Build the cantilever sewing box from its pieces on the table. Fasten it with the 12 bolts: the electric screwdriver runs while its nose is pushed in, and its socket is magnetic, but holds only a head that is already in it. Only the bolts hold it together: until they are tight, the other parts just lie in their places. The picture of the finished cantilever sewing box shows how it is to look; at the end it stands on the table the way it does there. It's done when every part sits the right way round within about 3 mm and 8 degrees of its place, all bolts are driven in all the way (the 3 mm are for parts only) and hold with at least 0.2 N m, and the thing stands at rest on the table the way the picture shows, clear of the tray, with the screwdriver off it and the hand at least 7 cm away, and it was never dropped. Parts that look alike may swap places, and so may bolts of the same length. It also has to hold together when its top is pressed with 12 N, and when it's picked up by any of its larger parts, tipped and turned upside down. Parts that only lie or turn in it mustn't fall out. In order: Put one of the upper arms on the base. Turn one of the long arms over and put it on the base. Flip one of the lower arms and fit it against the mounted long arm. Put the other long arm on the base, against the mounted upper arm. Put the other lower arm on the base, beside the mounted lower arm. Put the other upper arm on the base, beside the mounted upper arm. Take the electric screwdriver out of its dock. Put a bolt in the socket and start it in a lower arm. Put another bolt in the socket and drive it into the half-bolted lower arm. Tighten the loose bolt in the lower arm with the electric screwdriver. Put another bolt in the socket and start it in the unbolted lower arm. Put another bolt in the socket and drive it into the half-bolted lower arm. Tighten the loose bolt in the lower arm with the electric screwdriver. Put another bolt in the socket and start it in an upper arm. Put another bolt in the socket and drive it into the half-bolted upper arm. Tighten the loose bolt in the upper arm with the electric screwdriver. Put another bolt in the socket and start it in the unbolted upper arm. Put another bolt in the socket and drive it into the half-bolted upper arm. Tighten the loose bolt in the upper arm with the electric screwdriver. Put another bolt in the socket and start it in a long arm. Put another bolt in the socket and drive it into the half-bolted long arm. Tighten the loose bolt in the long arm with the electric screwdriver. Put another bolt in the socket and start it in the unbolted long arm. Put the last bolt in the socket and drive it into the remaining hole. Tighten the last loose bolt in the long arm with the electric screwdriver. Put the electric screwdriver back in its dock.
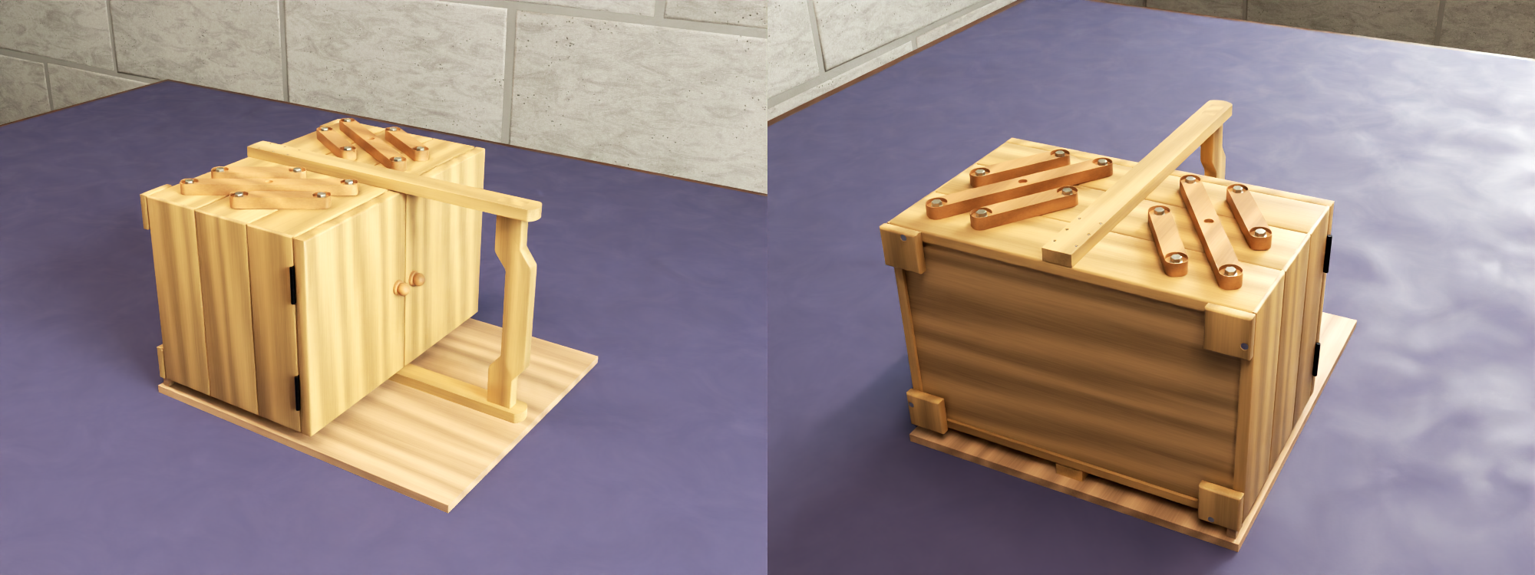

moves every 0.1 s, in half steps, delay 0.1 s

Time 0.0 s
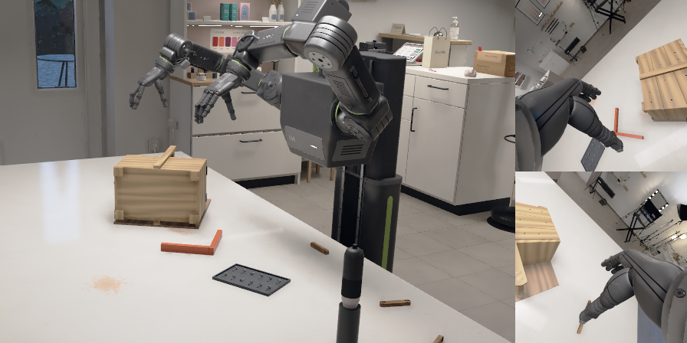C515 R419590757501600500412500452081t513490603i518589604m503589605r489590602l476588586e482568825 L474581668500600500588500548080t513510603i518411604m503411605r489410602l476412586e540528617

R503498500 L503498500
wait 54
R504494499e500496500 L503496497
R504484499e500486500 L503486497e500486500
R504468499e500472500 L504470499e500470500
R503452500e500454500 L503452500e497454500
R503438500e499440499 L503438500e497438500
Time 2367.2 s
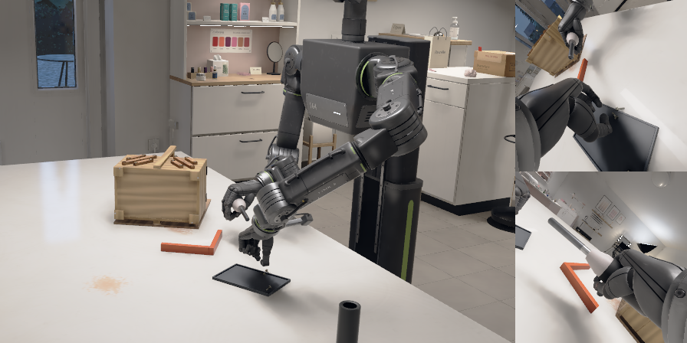C515 R486643655458586472422450462000t514538602i517546604m505528597r489539603l477540591e523628752 L505652602499600500541500409006t514474590i515447592m506464562r492466555l482467550e573566585

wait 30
Rt498512495
L504500504
L510504507
Rt499511496 L515508510
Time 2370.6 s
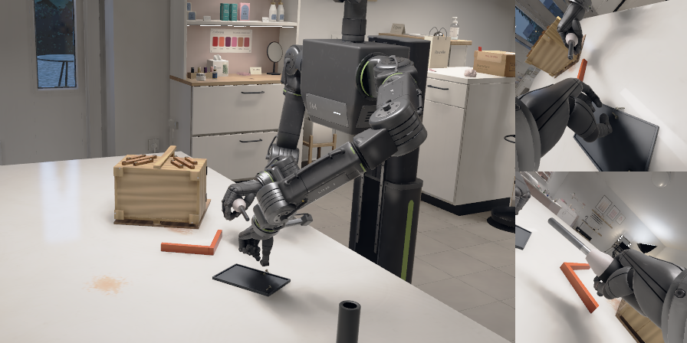C515 R486643655458586472422450462000t513539602i517546604m505528598r489539603l476540591e523628752 L506652602499600500540500408006t514474590i515447592m506464562r492466555l482467550e573566585

L521512513
L521512510
L520510509
L513506507
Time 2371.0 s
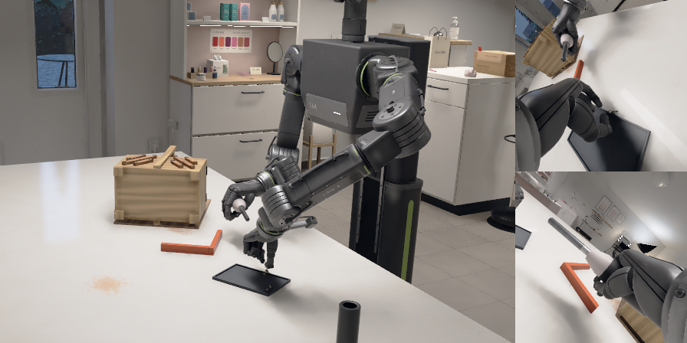C515 R486643655458586472422450462000t513538602i517546604m505528597r489539603l476540591e523628752 L509654603499600500540500409006t514474590i515447592m506464562r492466555l482467550e575567585

hold
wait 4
Rm500499499 L500500503
L500504503
L500506503
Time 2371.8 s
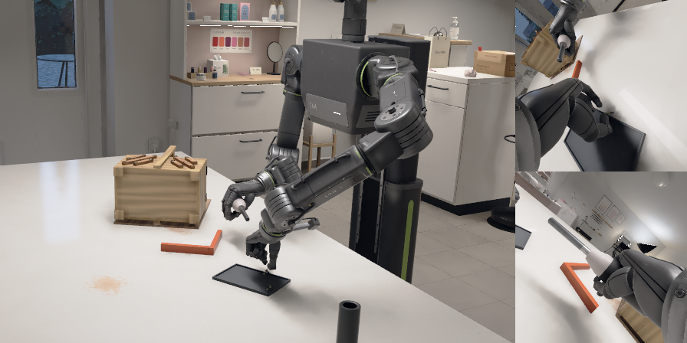C515 R486643655458586472422450462000t513538602i517546604m505528597r489539603l476540591e523628752 L510655604499600500540500408006t514474590i515447592m506464562r492466555l482467550e576567585

L501508501
L501508501
L501506501
L501504501
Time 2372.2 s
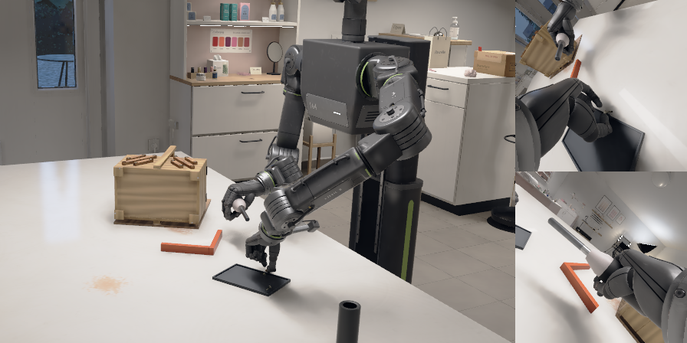C515 R486643655458586472422450462000t513538602i517546604m505528597r489539603l476540591e523628752 L509657604499600500540500408006t514474590i515447592m506464562r492466555l482467550e575568585

L501504501
hold
L500502503
L500502503
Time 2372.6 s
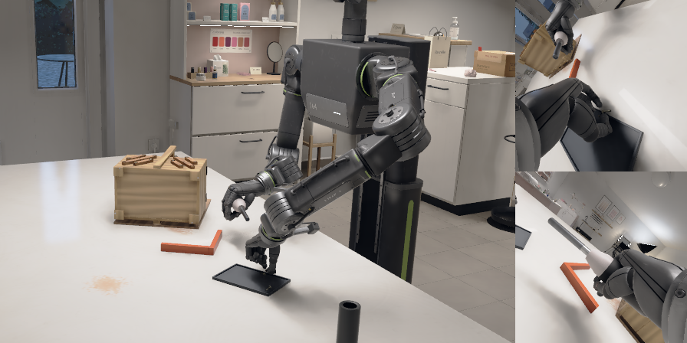C515 R486643655458586472422450462000t513538602i517546604m505528597r489539603l476540591e523628752 L510657603499600500540500408006t514474590i515447592m506464562r492466555l482467550e575569585

hold
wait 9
Lt500498500i500501500
Li500502499
Lt500496499i500503499m500500498r500500498l500500498
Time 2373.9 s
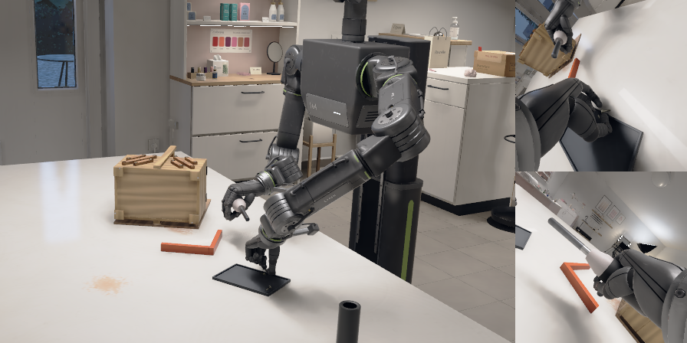C515 R486643655458586472422450462000t513538602i517546604m505528597r489539603l476540591e523628752 L509658604499600500540500408004t515473590i515448591m506464562r492466555l482467550e575569585

Li500504499m500500497
Rm501500500 Lt500497499r500500497l500500498
Lt500498499m500500497l500500498
Rm500500499 Li500501500m500500497r500500498
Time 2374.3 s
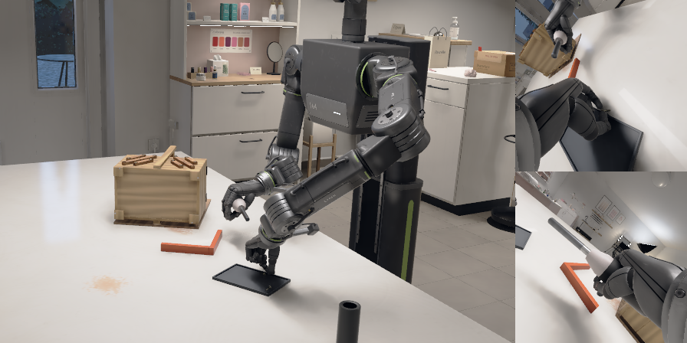C515 R486643655458586472422450462000t513538602i517546604m505528597r489539603l476540591e523628752 L509658604499600500540500408000t515470589i515451590m506464559r492466552l482467547e575569585

Rm500498498 Lt500498500i500502500r500500498l500500498
Lt500498500m500500498r500500498l500499498
Rm500499500 Lt500498500i500502499m500499498r500500498
Lt500497499i500503499r500499498
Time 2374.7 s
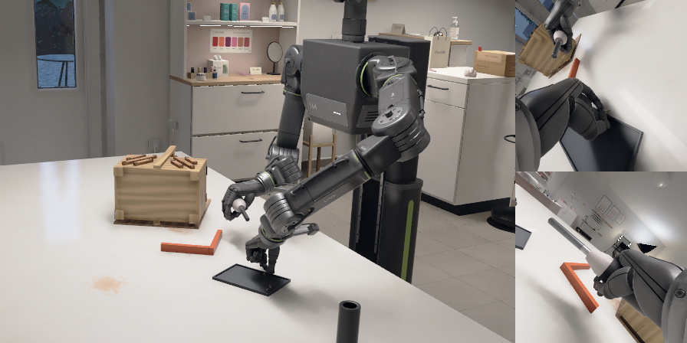C515 R486643655458586472422450462000t513538602i517546604m505528597r489539603l476540591e523628752 L509658604499600500540500408000t515468589i516453591m506463555r492466550l482466545e575569585

Ll500499499
hold
Lt501497499r500499499
hold
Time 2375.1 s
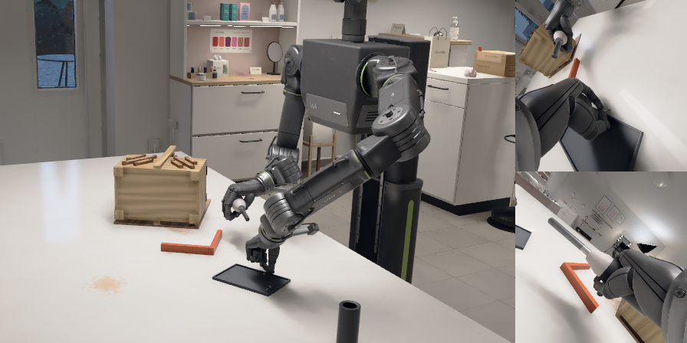C515 R486643655458586472422450462000t513538602i517546604m505528597r489539603l476540591e523628752 L509658604499600500540500408000t514468589i516453591m506463555r492465549l482465544e575569585

hold
hold
hold
hold
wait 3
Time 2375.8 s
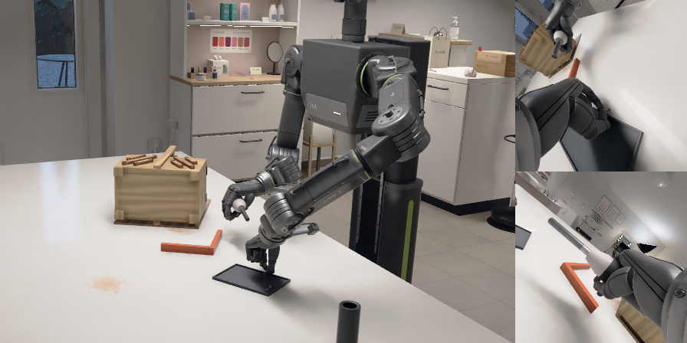C515 R486643655458586472422450462000t513538602i517546604m505528597r489539603l476540591e523628752 L509658604499600500540500408000t515468590i516453591m506463555r492465548l482465544e575569585

hold
L501494501
L501492501
L501488501
L501486504t500497499i500502499
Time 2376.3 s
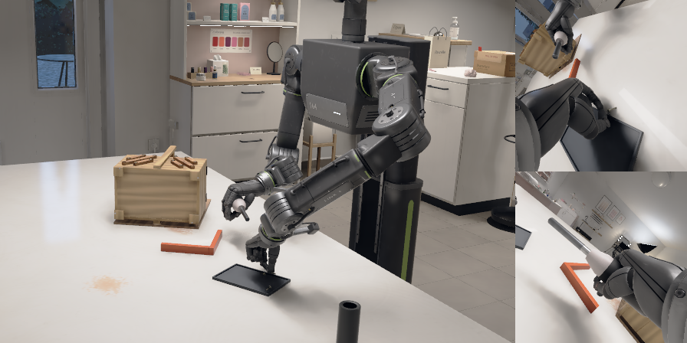C515 R486643655458586472422450462000t513538602i517546604m505528597r489539603l476540591e523628752 L509657603499600500540500408000t515466589i516455590m506463555r492465548l482465544e575569585

L501484504i500502500
L501500501
hold
Lt500498500i500502499
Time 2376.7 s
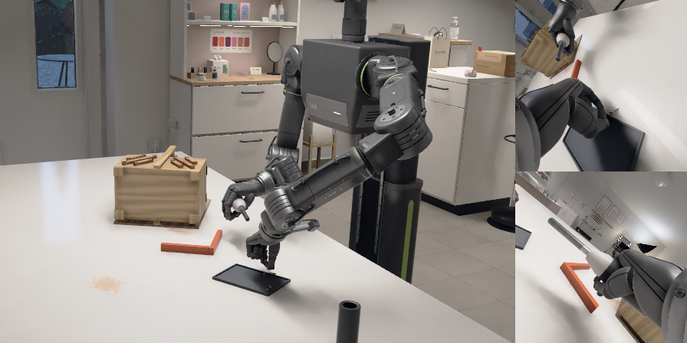C515 R486643655458586472422450462000t513538602i517546604m505528597r489539603l476540591e523628752 L510656603499600500540500408000t515465589i516455591m506463555r492465548l482465544e576568585

L500502503
hold
Lt500498499i500503499
hold
hold
Lt500497499
hold
hold
hold
hold
hold
hold
hold
hold
hold
hold
Rm500499499
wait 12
L501494501t500498499i500502499r500500501
L501490501t500502500i500498500m500500502l500500501
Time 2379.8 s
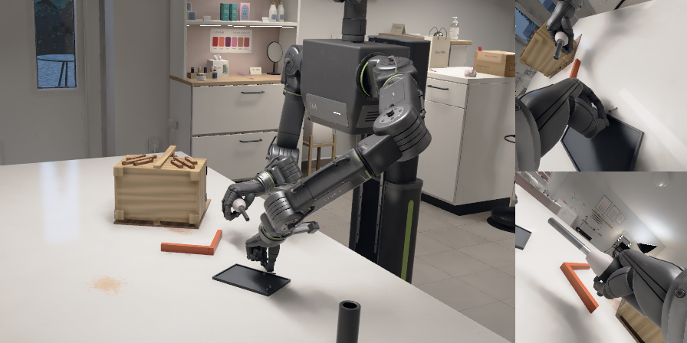C515 R486643655458586472422450462000t513538602i517546604m505528597r489539603l476540591e523628752 L509657603499600500540500408000t515465590i516456591m506463555r492465548l482465544e575569585

L500486503t500506501i499495501m500501507r500501505l501502504
L500484503t500507501i499494501r500501504l500501503
L500486503
Li500498500r500500502l500500501
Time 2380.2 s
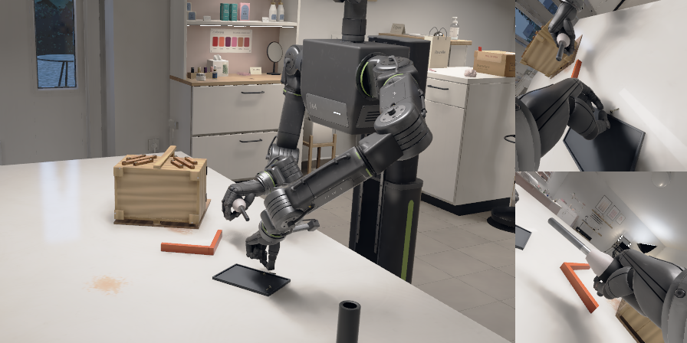C515 R486643655458586472422450462000t513538602i517546604m505528597r489539603l476540591e523628752 L509655603499600500540500409001t514470590i515450592m506464561r492466552l482467547e576568585

Lm499500501r500501503l500501503
hold
hold
hold
hold
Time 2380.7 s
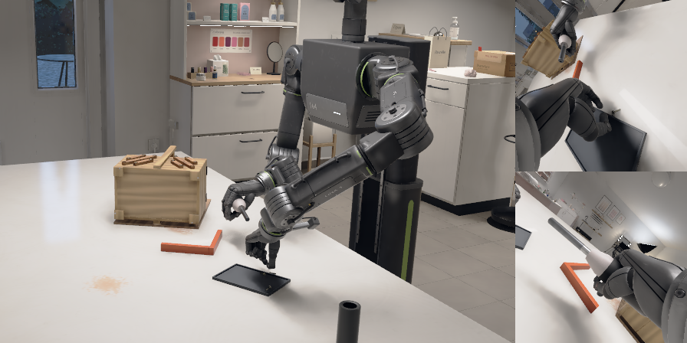C515 R486643655458586472422450462000t513538602i517546604m505528598r489539603l476540591e523628752 L509654603499600500540500408003t514472591i515449592m505464562r492467556l482467550e576568585

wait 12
Rm500500499
Rm500500499
Rm500500501
hold
Rm500499500
hold
hold
hold
hold
hold
hold
hold
hold
hold
hold
L503498503500496500500
L506498503500490500500
L508498503500480500500i500499500
L510498505500470500500
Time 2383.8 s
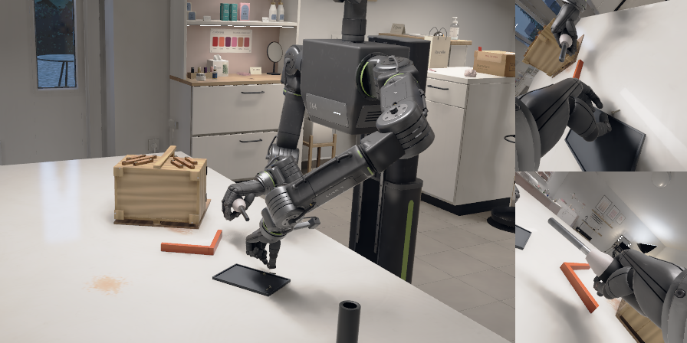C515 R486643655458586472422450462000t513538602i517546604m505528598r489539603l476540591e523628752 L510654603499600500545500411003t514472591i515449592m505464562r492467556l482467550e578567584

L511498506500462500500t500501500
L513498505500458500500
L513498505500456500500i499499500e528484495
L513500505500454500500t500501500
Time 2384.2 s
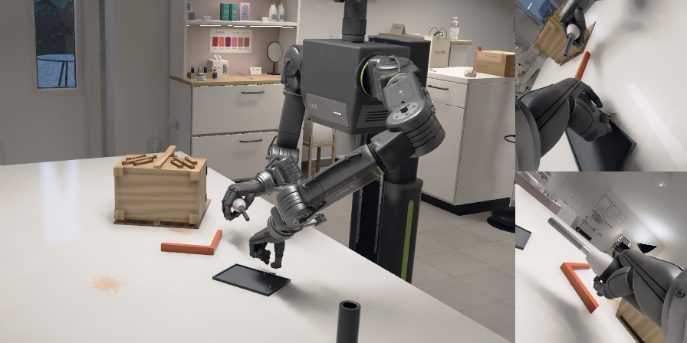C515 R486643655458586472422450462000t513538602i517546604m505528598r489539603l476540591e523628752 L512654604500600500563500423004t514473591i515448592m505464562r492467556l482467550e583566584

L511500503500458500500
L511500503500464500500
L508500503500476500500
L506498503500486500500
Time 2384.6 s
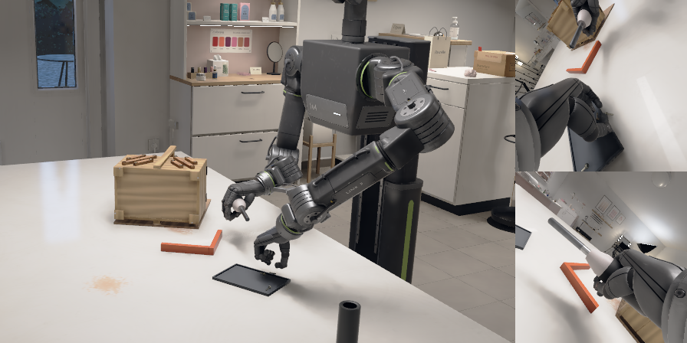C515 R486643655458586472422450462000t513538602i517546604m505528598r489539603l476540591e523628752 L513655604500600500578500438005t514474591i515447592m505464562r492467556l482467550e586563583

hold
hold
L500498503
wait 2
L500500503
L500502503
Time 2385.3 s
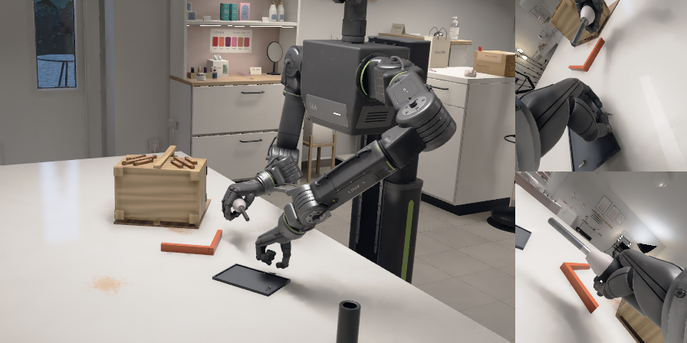C515 R486643655458586472422450462000t513538602i517546604m505528598r489539603l476540591e523628752 L513655604500600500580500440005t514474591i515447592m505464562r492467556l482467550e586563583

L500506503
L500508503
L500510503
L500508503
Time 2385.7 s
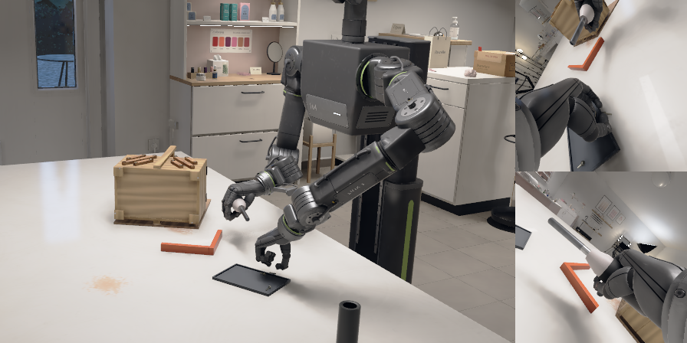C515 R486643655458586472422450462000t513538602i517546604m505528598r489539603l476540591e523628752 L513656604500600500580500440005t514474591i515447592m505464562r492467556l482467550e586564583

L501508501
Rl501500500 L501508501
L501510501
L500510503
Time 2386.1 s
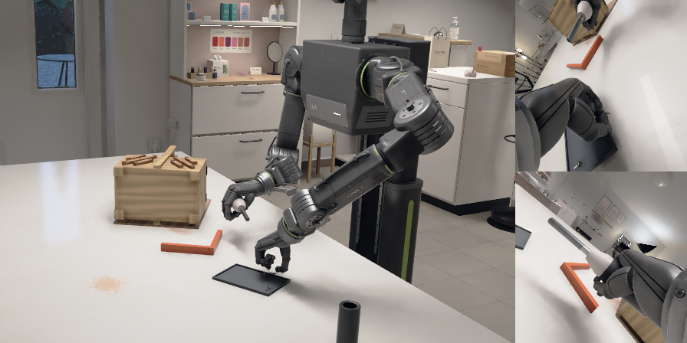C515 R486643655458586472422450462000t513538602i517546604m505528598r489539603l477540591e523628752 L513658604500600500580500440005t514474591i515447592m505464562r492467556l482467550e585565584

L501508504
L501506504
hold
L501502501
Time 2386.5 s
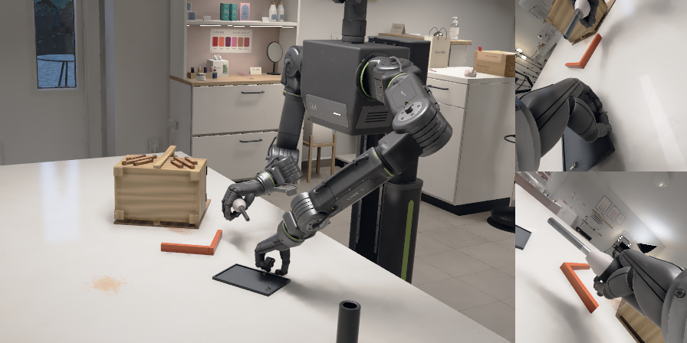C515 R486643655458586472422450462000t513538602i517546604m505528598r489539603l477541591e523628752 L513659604500600500580500440005t514474591i515447592m505464562r492467556l482467550e585566584

L501502501
L501502501
L501502501
L501498501
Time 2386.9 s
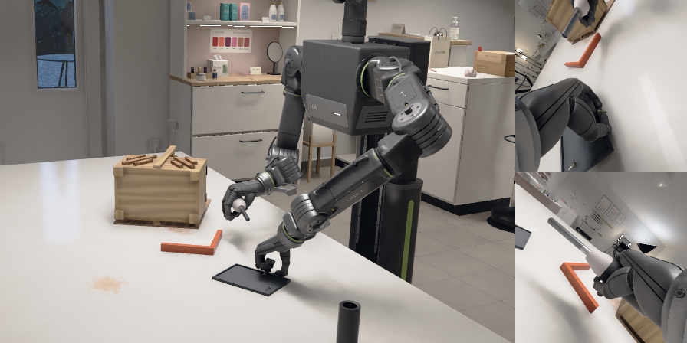C515 R486643655458586472422450462000t513538602i517546604m505528598r489539603l477541591e523628752 L513660604500600500580500440005t514474591i515447592m505464562r492467556l482467550e585566584

hold
Rl500499500 Li500499500
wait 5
L500500503
L500502503
Lt500497499i500503499m500500499r500500499l501500499
Ri499492497 Lt501494498i501505498m501500497r500500498l501500498
Rl502498499 Lt501494497i501505498r500500497
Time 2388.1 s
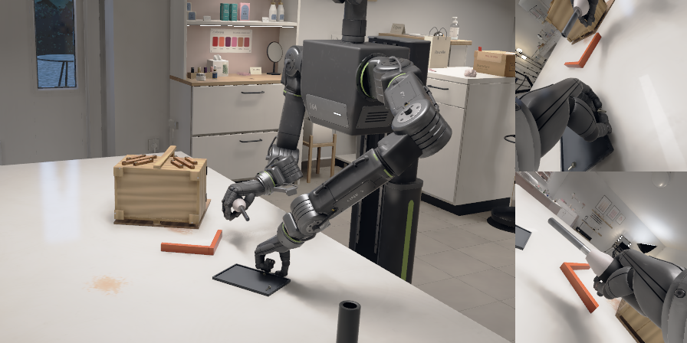C515 R486643655458586472422450462000t513538602i517546604m505528598r489539603l476541592e523628752 L513660604500600500580500440002t515472590i515449590m505464561r492467555l482467549e585566584

Li501504499m500500497l501500498
Lt500497499m500500497r500500498l500500498
Rl501500500 Li500502500r500500498l500500498
Lt500498500i500502499m500500497r500500498l500500498
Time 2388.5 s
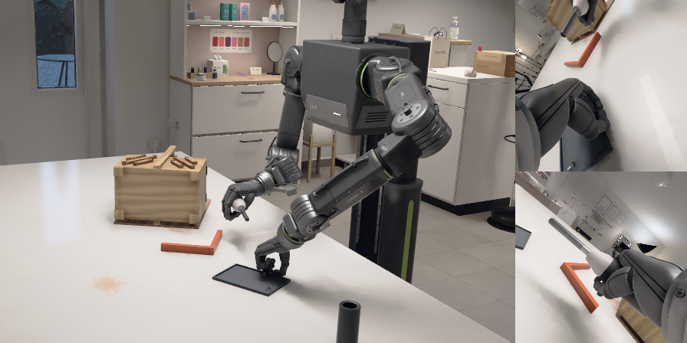C515 R486643655458586472422450462000t513538602i516547604m505528598r489539603l477540591e523628752 L513660604500600500580500440000t515467588i516453589m505464557r492467552l483467547e585566584

Lt500498500i500503500r500500498l500500498
Rl500499500 Lt500498500m500500497r500500498
Ri501492497 Lt500497500r500500498l500499498
Lt500496499i500503499m500499498
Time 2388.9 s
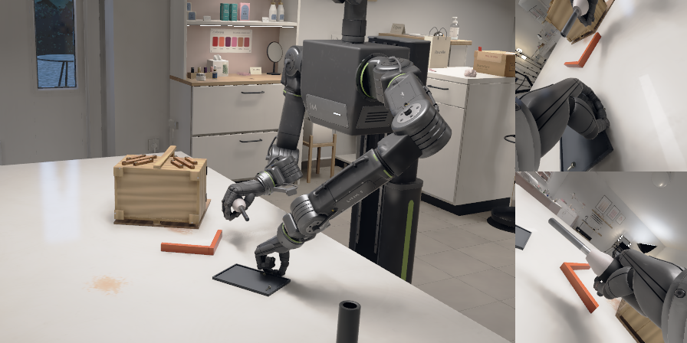C515 R486643655458586472422450462000t513538602i516547604m505528598r489539603l476541592e523628752 L513660604500600500580500440000t515466589i516455590m505464554r492467549l482467544e585566584

Ri500492497 Lr499499499
Li501504499m500499499l500499499
Lr500499499
Lr500499499
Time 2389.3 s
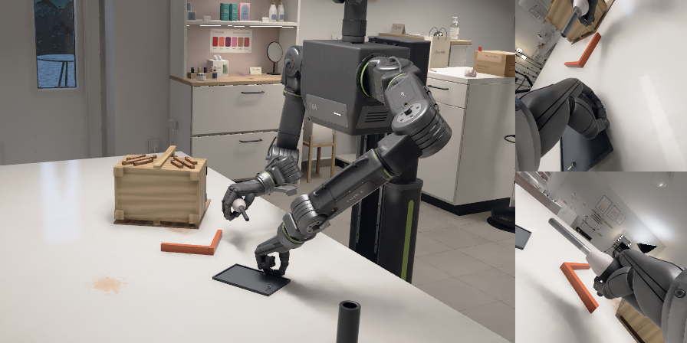C515 R486643655458586472422450462000t513538602i517546604m505528598r489539603l476541592e523628752 L513660604500600500580500440000t515466589i516455590m505463552r492466548l482466543e585566584

Lt500496498r500499499l500499500
hold
Lr500499499
Rl502499499 Li500504498
hold
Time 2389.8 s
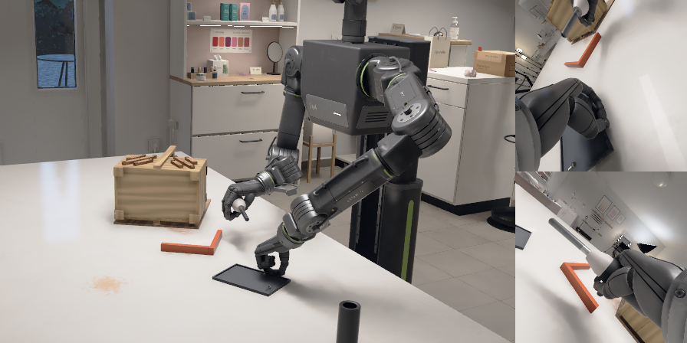C515 R486643655458586472422450462000t513538602i517546604m505528598r489539603l476541592e523628752 L513660604500600500580500440000t515466589i516455591m505463552r492465547l482465543e585566584

L503496503
Rm500499499 L503490503t501496498
L500484503
L500480503
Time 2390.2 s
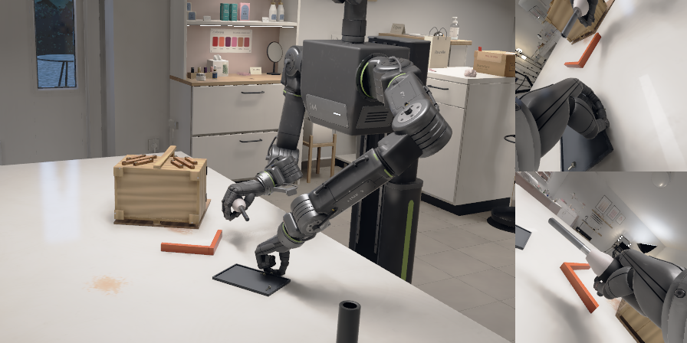C515 R486643655458586472422450462000t513538602i517546604m505528597r489539603l477540591e523628752 L513659604500600500580500440000t515466589i516455591m505463552r492464547l482465543e585566584

Rl499500500 L500480503t501495498
L500482503
hold
Rl501499500
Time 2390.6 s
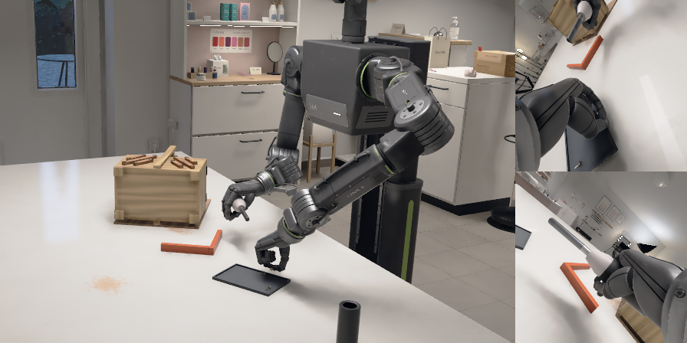C515 R486643655458586472422450462000t513538602i517546604m505528597r489539603l476541591e523628752 L513657604500600500580500440000t515466590i516455591m505463552r492464547l482465543e586564583

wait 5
Rt498512495
hold
hold
hold
L503496506
L505494509
L511492520
